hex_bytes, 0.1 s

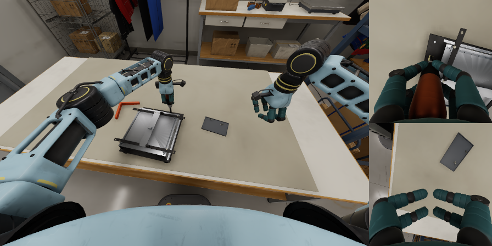R 298 377 300, 0 100 0, -19 0 98, 8, tips 19 -12 109, 19 12 109, -19 12 109, -19 -12 109. L -84 479 479, 2 100 2, 1 2 -100, 5, tips 21 10 128, 19 -11 129, -19 -2 129, -19 7 130. Base. Head 0 55. Camera 624, 0 82 57, 100 0 0

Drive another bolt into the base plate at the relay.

82587787680081A761ED28008008008008008008008008008008008008027F7790800800800FF8800800800800800800800800800800800800800800800800800
